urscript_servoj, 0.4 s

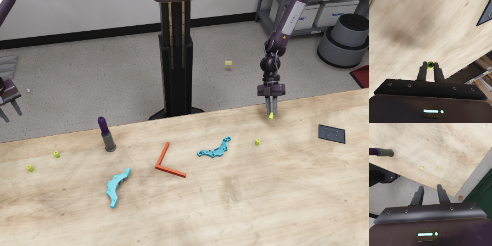R joints 86 77 -106 55 -73 10 40, 399 -652 312, 0 0 -100, 50 -87 0, 34. L joints 25 64 -101 89 29 -22 35, 378 345 81, 66 -4 -75, 57 67 47, 17. Torso joints 945. Base. Camera 1162 -200 1108, -61 12 -79, 19 98 0
servoj([1.4970, 1.3407, -1.8419, 0.9646, -1.2741, 0.1740, 0.7022]) # right
rq_move(175) # right
servoj([0.4328, 1.1102, -1.7637, 1.5466, 0.5065, -0.3754, 0.6092]) # left
rq_move(217) # left
set_torso([0.945])
set_base([0.000, 0.000, 0.0000])

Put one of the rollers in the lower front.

servoj([1.4968, 1.3385, -1.8425, 0.9606, -1.2759, 0.1760, 0.7007]) # right
servoj([0.5750, 0.9158, -1.8736, 1.6262, 0.5100, -0.8114, -0.0262]) # left
rq_move(254) # left
